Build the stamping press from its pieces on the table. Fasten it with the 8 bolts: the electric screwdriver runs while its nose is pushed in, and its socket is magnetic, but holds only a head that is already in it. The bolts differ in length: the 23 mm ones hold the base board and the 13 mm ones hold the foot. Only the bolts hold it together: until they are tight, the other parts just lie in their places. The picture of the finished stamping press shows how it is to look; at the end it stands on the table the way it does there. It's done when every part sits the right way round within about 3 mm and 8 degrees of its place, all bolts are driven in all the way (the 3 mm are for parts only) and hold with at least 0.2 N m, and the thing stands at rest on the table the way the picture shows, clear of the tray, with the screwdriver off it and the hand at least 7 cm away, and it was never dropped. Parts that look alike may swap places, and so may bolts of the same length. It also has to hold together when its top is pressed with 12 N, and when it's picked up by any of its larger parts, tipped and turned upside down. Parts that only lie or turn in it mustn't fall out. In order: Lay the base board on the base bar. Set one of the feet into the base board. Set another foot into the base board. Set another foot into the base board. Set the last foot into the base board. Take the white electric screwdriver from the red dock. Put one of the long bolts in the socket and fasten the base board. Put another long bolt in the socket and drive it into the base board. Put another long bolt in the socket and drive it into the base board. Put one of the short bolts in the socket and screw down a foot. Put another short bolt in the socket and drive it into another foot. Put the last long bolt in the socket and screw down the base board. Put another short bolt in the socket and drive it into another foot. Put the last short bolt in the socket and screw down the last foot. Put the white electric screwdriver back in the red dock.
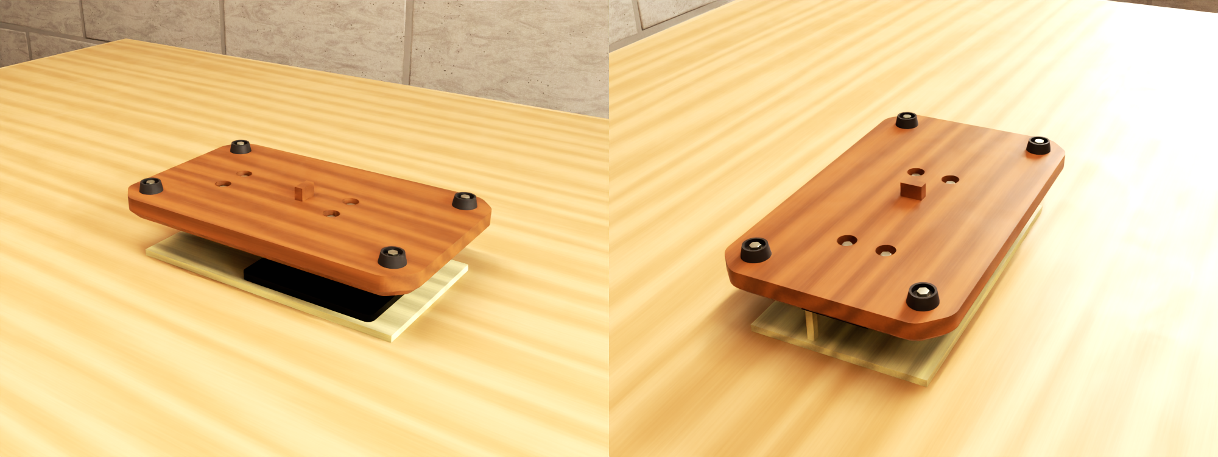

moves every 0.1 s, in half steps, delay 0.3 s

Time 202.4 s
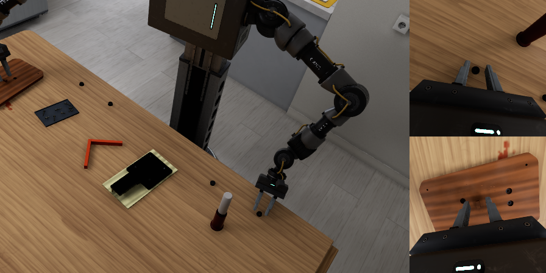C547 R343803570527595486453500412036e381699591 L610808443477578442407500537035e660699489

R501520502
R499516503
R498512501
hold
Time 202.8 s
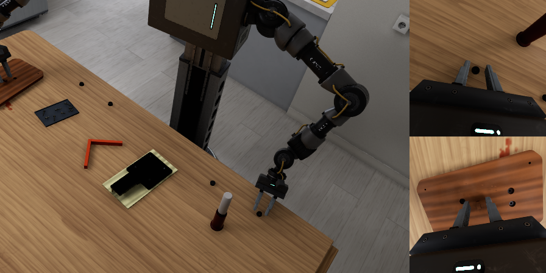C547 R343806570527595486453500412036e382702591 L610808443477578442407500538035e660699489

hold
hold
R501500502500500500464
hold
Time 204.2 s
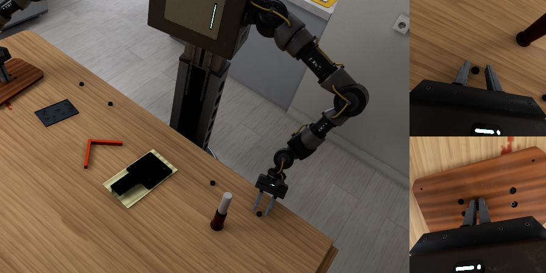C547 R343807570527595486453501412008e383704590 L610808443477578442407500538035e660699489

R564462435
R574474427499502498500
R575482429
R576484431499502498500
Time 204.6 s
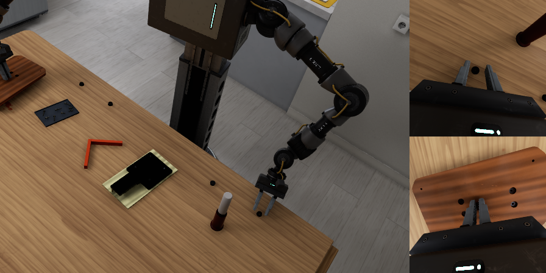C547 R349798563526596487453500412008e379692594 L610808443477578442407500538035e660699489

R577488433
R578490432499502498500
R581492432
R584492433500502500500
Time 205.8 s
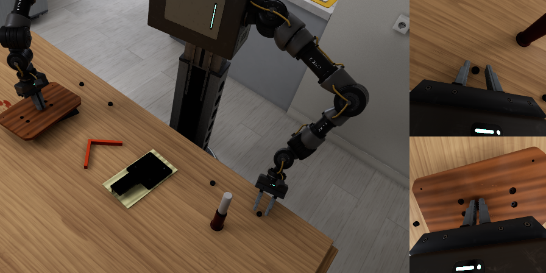C547 R396795523526595485449501414008e380690585 L610808443477578442407500537035e660699489

R587494447
R587494447499502498500e524510438
R588494449499502498500
R589494446499504498500
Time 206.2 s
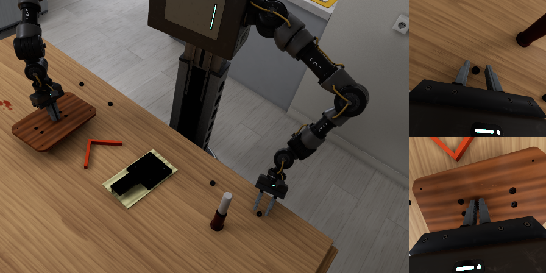C547 R413794512525595484447500415008e383693574 L610808443477578442407500537035e661699489

R591494445
R592492447500502500500
R590490448500504500500e547508429
R590492452
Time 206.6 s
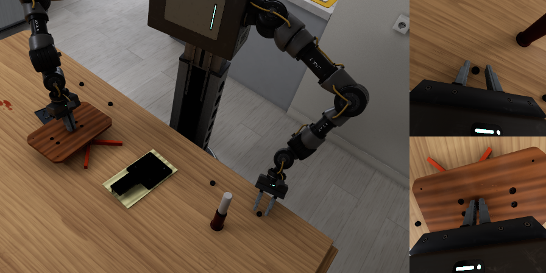C547 R430794501525595483445500417008e389695562 L610808443477578442407500537035e661699489

R590494455499504498500
R589494458
R592492459500504500500e558508436
R594492459498504501500
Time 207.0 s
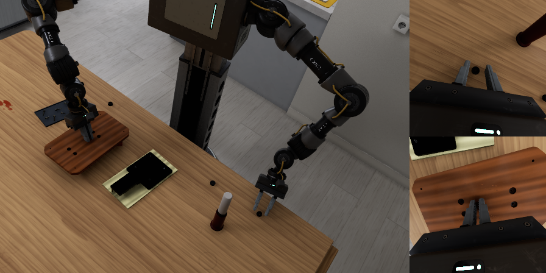C547 R448793491525595483443500418008e398698548 L610808443477578442407500538035e660699489

R595492461498504501500
R594492459499504498500
R594492459499504498500e576506444
R592492463500504500500
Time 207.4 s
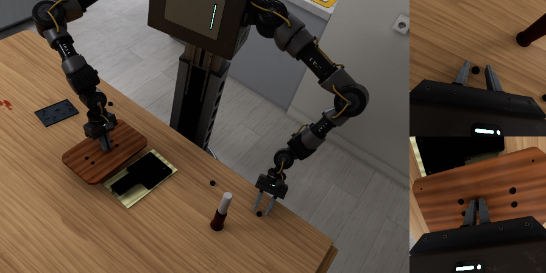C547 R467793482524595482440500420008e409701536 L610808443477578442407500537035e661699489

R591494466498504501500
R584498470
R570502478499502498500
R549506485499502498500
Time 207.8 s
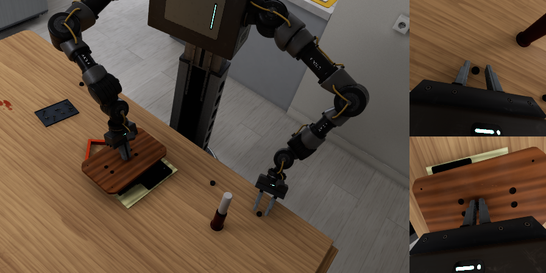C547 R485792474523595482438500422008e424702525 L610808443477578442407500537035e660699489

R527510494
R511512498
R503508501
hold
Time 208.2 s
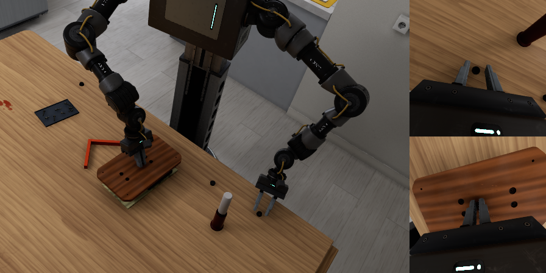C547 R498794470523595481436500423008e437705520 L610808443477578442407500537035e660699489

hold
R498496501500502500500
hold
hold
hold
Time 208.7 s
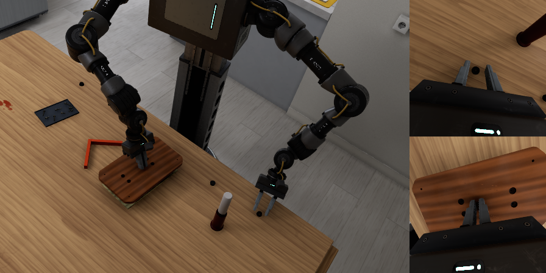C547 R499796470523595481436500423008e439707519 L610808443477578442407500537035e660699489

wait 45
R501496502
hold
R501498502
R500500500
R500502500
R500502500e504496495
R501504502
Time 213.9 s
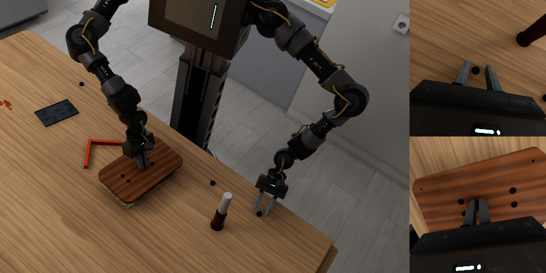C547 R499796470523595481436500423008e439707519 L610808443477578442407500537035e660699489

hold
R500502500
hold
hold
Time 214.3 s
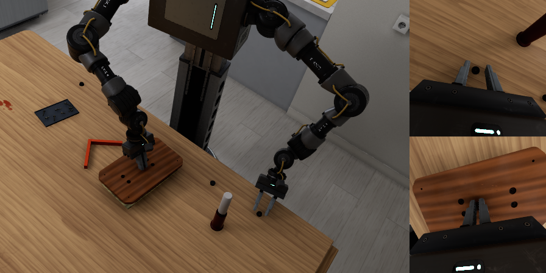C547 R499797469523595480436500424008e440707519 L610808443477578442407500538035e660699489

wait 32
R500502500500500500518
R500504500
hold
hold
hold
hold
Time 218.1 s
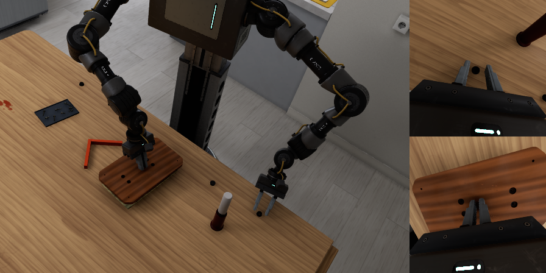C547 R499797470523595480436500423015e439707519 L610808443477578442407500537035e660699489

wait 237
L500504500
L500508500
L499514498
L501516497
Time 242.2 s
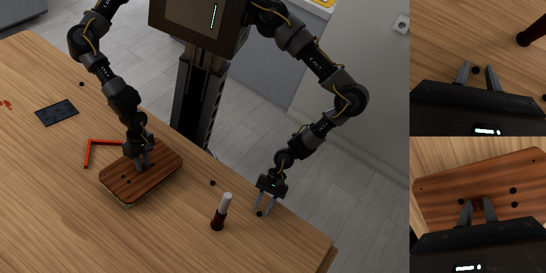C547 R499797470523595480436500423026e440707519 L610808443477578442407500537035e660699489

L500514500
L498512501
hold
hold
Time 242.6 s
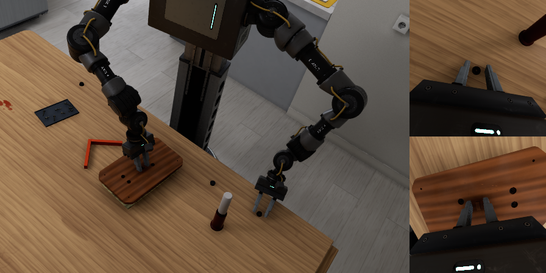C547 R499797470523595481436500423026e440707519 L610811442477578442407500537035e659701489

hold
L500500500500498500478
hold
L500500500500500500500
hold
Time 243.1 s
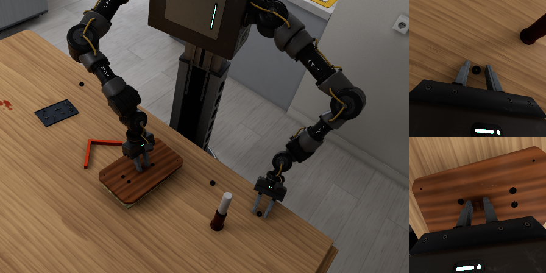C547 R499797470523595480436500423026e440707519 L610812443477578442407500538035e659702488

hold
L500500500500500500493
R500498500 L500494500
R500486500 L500484500
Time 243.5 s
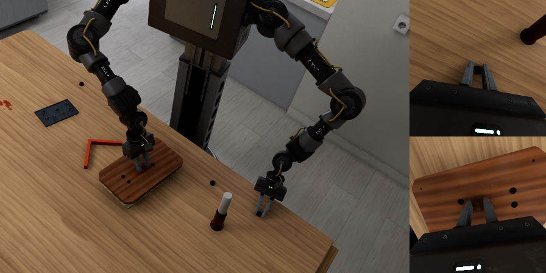C547 R499797470523595480436500423026e440707519 L610812443477578442407500537019e659702488

R494472506 L491472505500502500500
R485464518499504498500 L474468515501506502500
R471472538496510493504 L450470525501510502500
R457484562494518490500 L423476535501516502500
R444496579493522488500 L405484543501520502500
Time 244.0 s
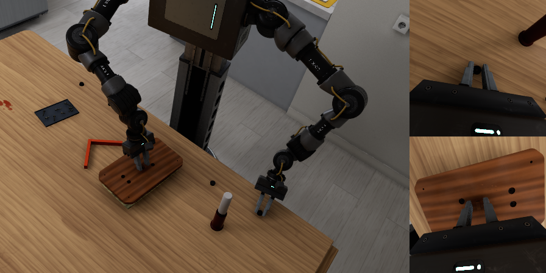C547 R499795470523595481436500424026e438705519 L610809443477578442407500537019e660700489

R438502589492524486500e396522583 L398488547501520502500
R438506592492526486500 L400488546501518502500
R438508592493526488500 L396490548501518502500e460524470
R438510589495526487500 L397488550501518502500
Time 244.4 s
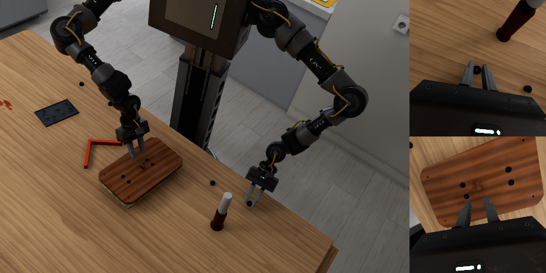C547 R491791480526593474428501431030e423707528 L596804449470578446411499546019e659700488

R435512586495526487500 L396482548501518502500
R433512587494526490505 L400480546500516500500
R435512591495526491500 L401478548500514500500e445530469
R438512593495526491503 L402480550500514500500
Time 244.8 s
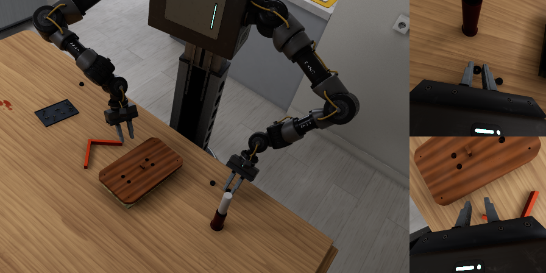C547 R479792498528589465417504445030e404712548 L576802459463578450418497557019e652705483

R439514591495526491500e456504639 L403478547500514500500
R438514592494526494500 L401476548499512498500
R437514590494526494500 L402472545497510499500e416532470
R437516590495526496500 L408476544497510499500
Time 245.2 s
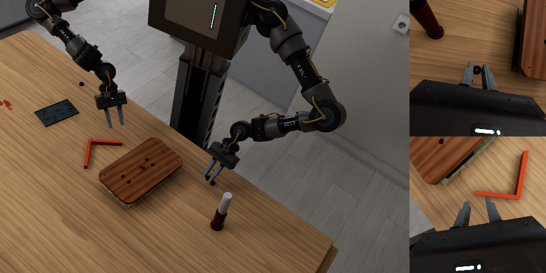C547 R466794516527586457409509460035e392716574 L556798468458578454424497565019e642711478

R437514590494528497500 L423482538497508499500
R435514591495528499500 L442494531499506498500
R436514593494528501505 L464508521
R435514591494526501500 L483516510
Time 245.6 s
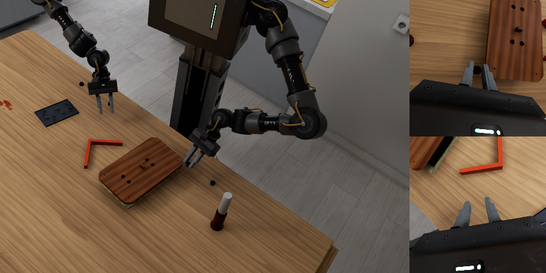C547 R453797534522584450403512477033e386714601 L537793478455578457430499571019e626718472

R435514591493526504500 L495518503
R435514591492526507500 L500512500
R437516594492526507497e509484548
R437514590491526508500 L500502500
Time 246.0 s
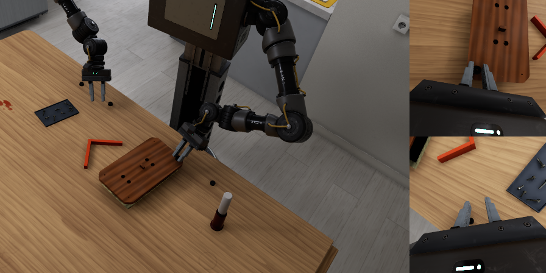C547 R441800553512582444401511495034e386709622 L528794482455578458431500573019e617722471

R435516588490526510500
R442518580491522512500
R455518566493518511500 L500500500499500498500
R468518544496514509500
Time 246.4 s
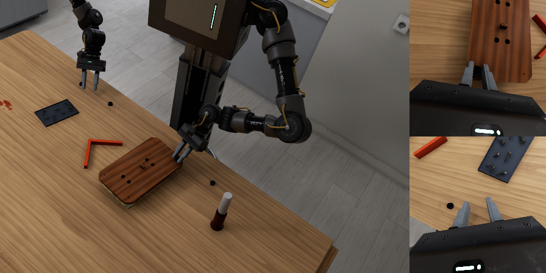C547 R428803571498579439401508512036e388704633 L528795482454578458431500573019e617723472

R479518528497510506500
R487516514
hold
R499504503
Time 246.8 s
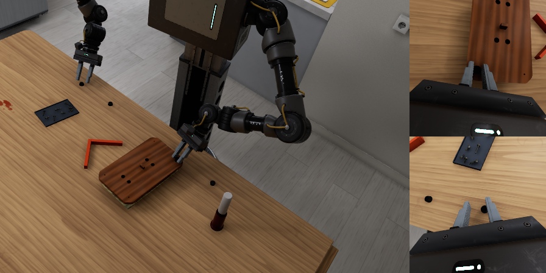C547 R418806584485575436403501524035e390707638 L528795482455578457431500573019e617723472

R501500502
hold
hold
hold
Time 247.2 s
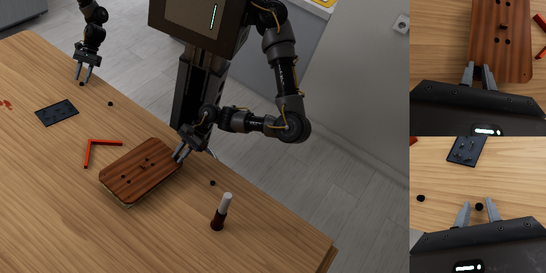C547 R416808586482574436404500526035e391709638 L528795482455578457431500573019e617723472

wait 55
L501502502
hold
L501502502500500500515
L500502500501500502512
Le496496498
L500500500500500500500
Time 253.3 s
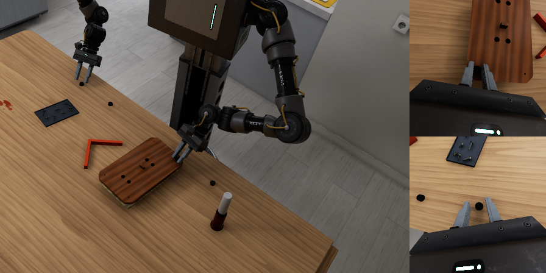C547 R416808587482574436404500526035e391709638 L528796482455578457432501573019e617724472

hold
hold
hold
hold
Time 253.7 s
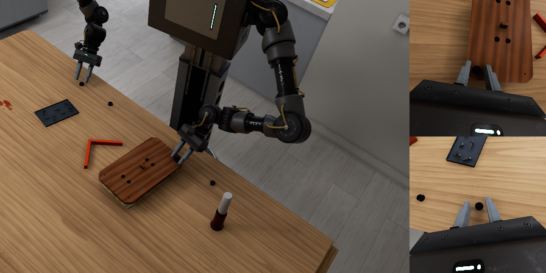C547 R416808587482574436404500526035e391709638 L528796482455578457432500573031e616723472

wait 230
R499502498
R501506497 L502500499
R500510496
R501514497
R499516498
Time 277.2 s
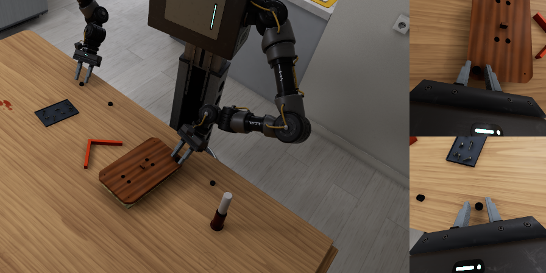C547 R416809586482574436404500526035e391709638 L528796482455578457432500573031e616723472

R502514499
R502508499500500500478
R500504500
hold
